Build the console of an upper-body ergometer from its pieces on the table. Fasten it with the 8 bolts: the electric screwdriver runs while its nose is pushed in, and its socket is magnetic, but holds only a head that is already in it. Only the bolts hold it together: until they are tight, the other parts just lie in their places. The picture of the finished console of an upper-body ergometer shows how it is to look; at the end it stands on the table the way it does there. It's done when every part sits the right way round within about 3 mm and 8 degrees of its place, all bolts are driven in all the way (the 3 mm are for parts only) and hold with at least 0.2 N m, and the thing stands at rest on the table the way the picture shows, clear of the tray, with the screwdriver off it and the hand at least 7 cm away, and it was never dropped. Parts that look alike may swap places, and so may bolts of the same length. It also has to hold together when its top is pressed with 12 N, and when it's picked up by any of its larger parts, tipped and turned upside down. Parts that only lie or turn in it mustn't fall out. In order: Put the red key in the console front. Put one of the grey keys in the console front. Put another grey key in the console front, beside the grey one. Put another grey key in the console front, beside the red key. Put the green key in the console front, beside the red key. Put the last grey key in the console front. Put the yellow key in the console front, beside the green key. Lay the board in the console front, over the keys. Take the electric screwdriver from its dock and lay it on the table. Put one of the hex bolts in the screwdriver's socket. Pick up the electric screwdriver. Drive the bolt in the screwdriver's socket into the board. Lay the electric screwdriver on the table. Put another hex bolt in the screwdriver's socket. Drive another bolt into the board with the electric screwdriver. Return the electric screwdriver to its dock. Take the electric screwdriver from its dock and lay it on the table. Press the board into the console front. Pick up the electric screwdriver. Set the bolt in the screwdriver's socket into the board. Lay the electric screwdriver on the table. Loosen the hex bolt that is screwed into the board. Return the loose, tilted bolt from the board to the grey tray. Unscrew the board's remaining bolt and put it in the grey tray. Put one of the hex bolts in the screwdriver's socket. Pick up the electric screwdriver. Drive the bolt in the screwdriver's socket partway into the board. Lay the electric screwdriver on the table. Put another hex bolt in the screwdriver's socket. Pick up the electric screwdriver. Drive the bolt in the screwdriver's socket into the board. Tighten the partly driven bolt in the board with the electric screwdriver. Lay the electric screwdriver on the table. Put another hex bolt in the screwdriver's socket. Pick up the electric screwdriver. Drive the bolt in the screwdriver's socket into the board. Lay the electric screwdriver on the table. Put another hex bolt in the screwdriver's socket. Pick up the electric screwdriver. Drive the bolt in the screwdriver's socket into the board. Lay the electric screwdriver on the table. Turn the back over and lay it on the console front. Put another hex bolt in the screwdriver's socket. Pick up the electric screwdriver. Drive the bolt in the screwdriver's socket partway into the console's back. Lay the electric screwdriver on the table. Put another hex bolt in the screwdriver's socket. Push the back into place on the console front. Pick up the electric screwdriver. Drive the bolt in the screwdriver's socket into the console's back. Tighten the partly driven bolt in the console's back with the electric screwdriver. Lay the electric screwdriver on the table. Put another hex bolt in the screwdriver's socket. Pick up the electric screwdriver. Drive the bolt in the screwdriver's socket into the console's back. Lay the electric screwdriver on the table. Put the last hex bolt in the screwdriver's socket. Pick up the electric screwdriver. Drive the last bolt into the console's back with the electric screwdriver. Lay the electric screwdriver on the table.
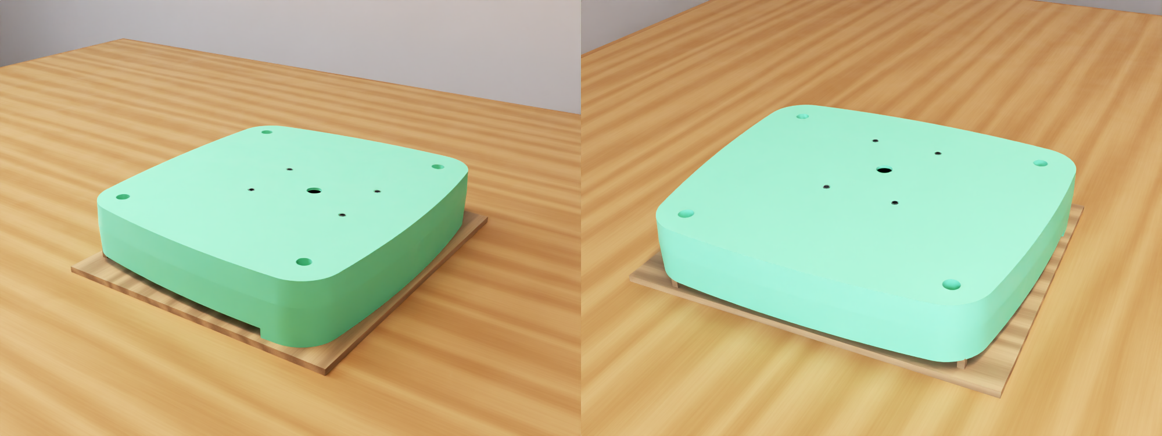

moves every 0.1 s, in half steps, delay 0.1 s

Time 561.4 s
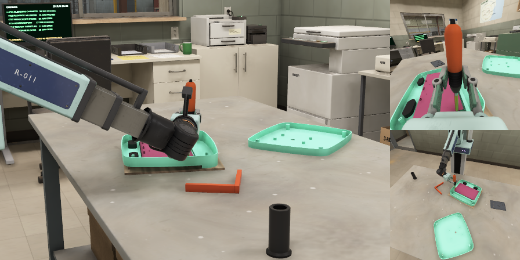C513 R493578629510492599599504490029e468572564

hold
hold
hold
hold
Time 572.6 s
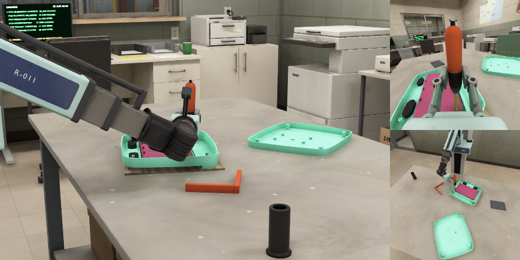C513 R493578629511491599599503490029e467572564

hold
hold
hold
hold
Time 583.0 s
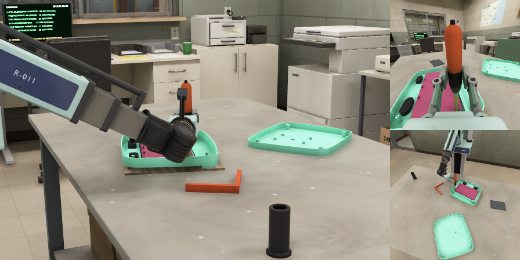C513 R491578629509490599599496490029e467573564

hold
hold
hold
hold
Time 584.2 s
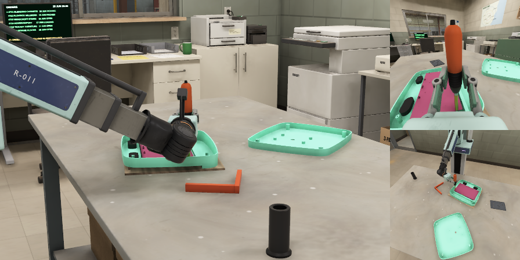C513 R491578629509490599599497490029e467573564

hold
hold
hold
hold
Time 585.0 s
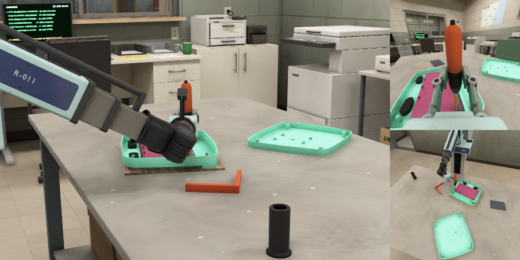C513 R491578629510489599599497490029e467573564

hold
hold
hold
hold
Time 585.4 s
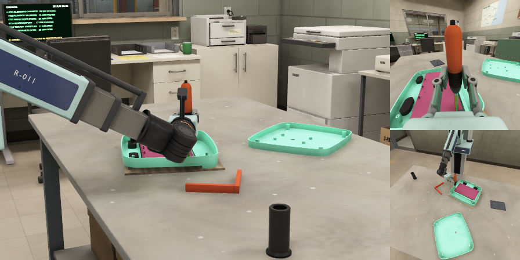C513 R491578629509490599599497490029e467573564

hold
hold
hold
hold
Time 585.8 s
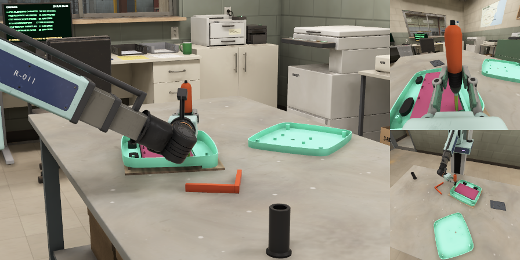C513 R491578629509489599599496490029e467573564

hold
hold
hold
hold
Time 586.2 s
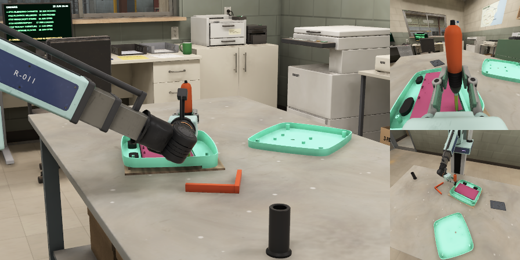C513 R491578629509489599599497490029e467573564

hold
hold
hold
hold
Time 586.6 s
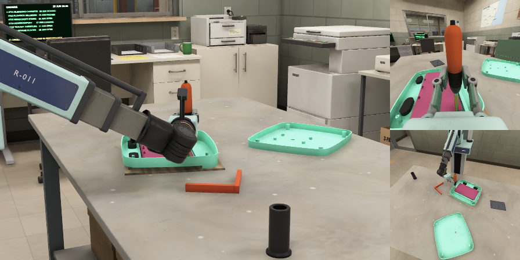C513 R491578629509489599599497490029e467573564

hold
hold
hold
hold
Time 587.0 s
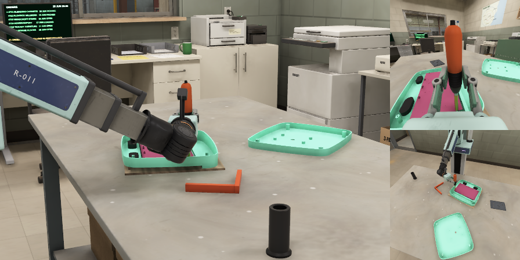C513 R491578629509489599599497490029e467573564

hold
hold
R503506503497502503500
hold
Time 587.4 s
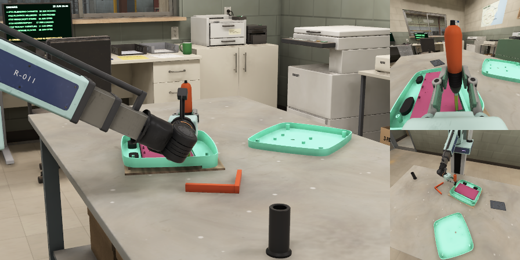C513 R491578629509489599599496490029e467573564

R503506501
R502508499497502503500
R502510499
R500508500496502501500
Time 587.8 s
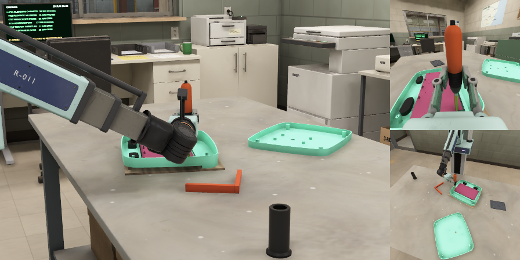C513 R491579628509489599599497490029e467573564

R499508498496502501500
hold
R500508496499502503500
hold
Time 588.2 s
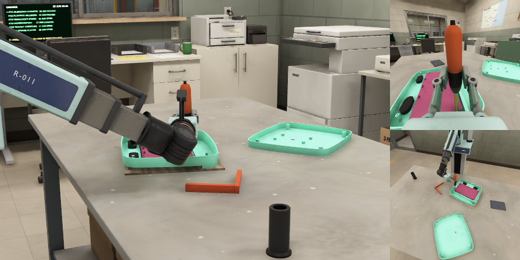C513 R491579628508488599599495491029e467574563

R499506496
R499508496499502503500
hold
R498506494
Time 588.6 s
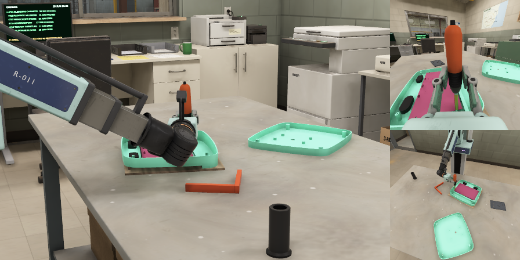C513 R491579628508488599599495491029e467575563

R498506494500504504500
hold
R500508496
R501508497498502505500
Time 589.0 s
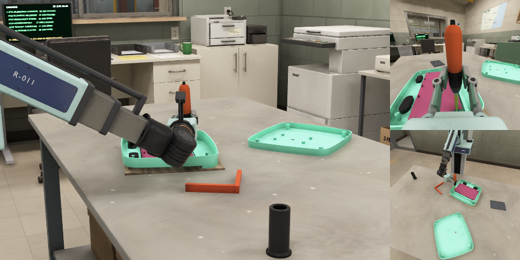C513 R490579628509487599599494490029e467575563

hold
hold
hold
hold
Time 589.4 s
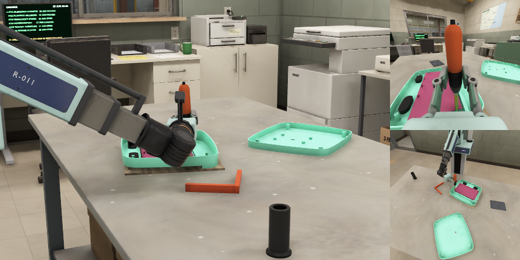C513 R490579628510487599599494489029e466575563

hold
R500508496
hold
hold
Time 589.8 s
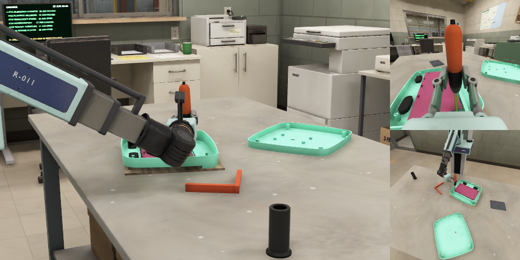C513 R490579628510487599599494489029e466575563

hold
hold
hold
hold
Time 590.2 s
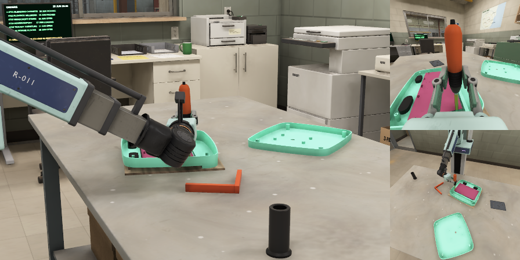C513 R490579628510487599599494490029e466575563

hold
hold
hold
hold
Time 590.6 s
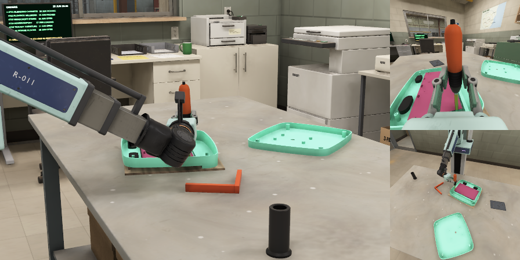C513 R490579628510487599599494490029e466575563

hold
hold
hold
hold
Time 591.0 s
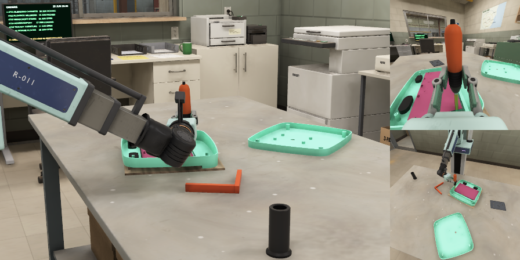C513 R490579628509487599599494490029e466575563

hold
hold
hold
hold
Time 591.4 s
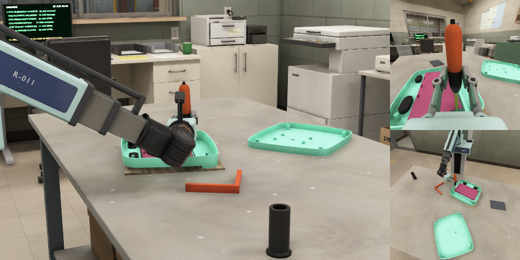C513 R490579628510487599599494489029e466575563

hold
hold
hold
hold
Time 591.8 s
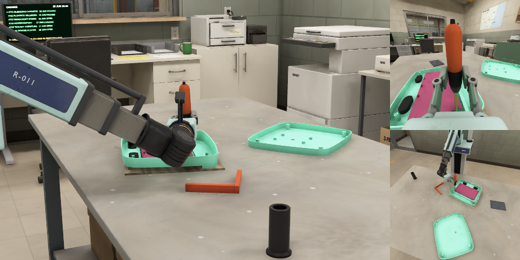C513 R490580628510487599599494490029e466575563

hold
hold
hold
hold
